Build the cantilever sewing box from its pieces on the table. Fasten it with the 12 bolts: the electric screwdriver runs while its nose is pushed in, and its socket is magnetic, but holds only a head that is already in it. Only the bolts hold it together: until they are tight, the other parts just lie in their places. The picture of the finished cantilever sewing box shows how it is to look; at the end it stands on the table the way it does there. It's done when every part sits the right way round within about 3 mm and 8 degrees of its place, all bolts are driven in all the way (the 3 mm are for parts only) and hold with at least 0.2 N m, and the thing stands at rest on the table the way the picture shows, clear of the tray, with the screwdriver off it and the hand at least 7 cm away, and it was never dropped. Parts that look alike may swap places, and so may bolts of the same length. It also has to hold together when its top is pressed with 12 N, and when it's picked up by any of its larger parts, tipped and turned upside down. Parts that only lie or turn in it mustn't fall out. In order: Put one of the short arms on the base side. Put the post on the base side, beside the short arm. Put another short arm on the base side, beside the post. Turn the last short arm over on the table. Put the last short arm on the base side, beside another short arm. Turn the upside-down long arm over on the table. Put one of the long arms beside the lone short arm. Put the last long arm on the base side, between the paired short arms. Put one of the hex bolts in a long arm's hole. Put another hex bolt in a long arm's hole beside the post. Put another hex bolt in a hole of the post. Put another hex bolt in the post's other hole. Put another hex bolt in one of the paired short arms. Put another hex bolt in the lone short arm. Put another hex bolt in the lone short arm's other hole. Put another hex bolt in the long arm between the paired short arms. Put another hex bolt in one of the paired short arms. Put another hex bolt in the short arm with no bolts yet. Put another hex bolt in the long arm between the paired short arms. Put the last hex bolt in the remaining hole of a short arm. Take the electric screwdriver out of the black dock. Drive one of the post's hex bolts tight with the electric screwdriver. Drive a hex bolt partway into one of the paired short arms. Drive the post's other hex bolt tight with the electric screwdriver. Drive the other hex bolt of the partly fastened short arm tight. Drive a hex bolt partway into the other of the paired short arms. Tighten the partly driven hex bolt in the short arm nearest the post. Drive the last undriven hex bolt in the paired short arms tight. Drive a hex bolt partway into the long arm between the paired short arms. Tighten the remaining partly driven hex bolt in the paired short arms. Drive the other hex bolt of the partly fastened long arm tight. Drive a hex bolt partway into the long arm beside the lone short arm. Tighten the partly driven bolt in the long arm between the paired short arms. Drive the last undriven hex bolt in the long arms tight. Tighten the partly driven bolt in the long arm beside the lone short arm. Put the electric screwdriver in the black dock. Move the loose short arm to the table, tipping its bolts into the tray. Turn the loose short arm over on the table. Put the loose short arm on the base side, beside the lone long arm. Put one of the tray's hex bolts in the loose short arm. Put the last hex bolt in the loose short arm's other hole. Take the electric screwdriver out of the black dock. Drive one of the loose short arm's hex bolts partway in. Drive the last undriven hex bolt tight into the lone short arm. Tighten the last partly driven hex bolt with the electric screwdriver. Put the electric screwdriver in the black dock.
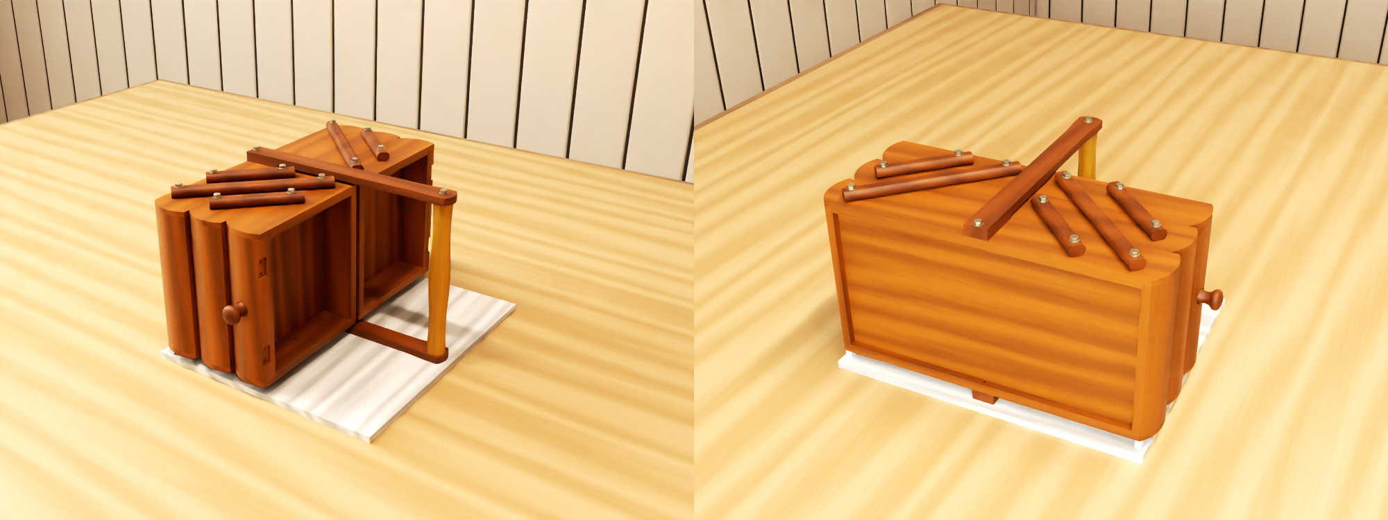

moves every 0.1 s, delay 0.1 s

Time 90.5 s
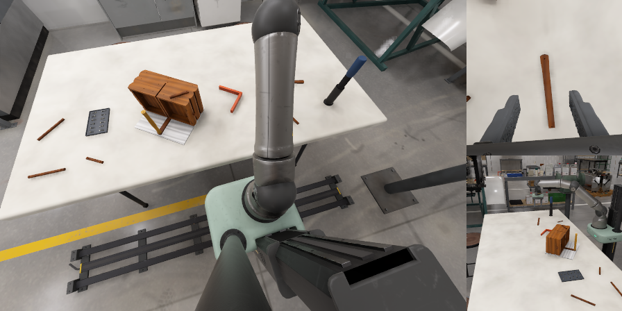C566 R549605433500600499503501600056e523547347

hold
hold
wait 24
R503501500500500500473
R509503500
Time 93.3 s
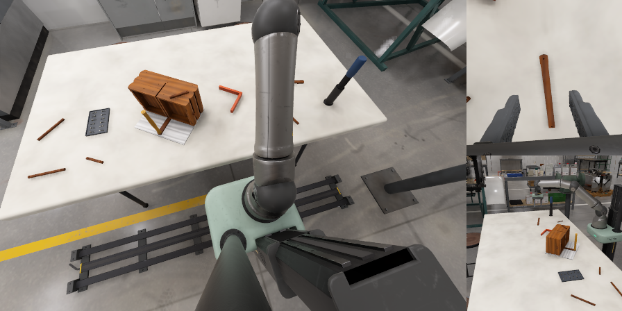C566 R549605433500600499503501600053e523547347

R516507500
R521512499
R527517499500499500500
R532522501
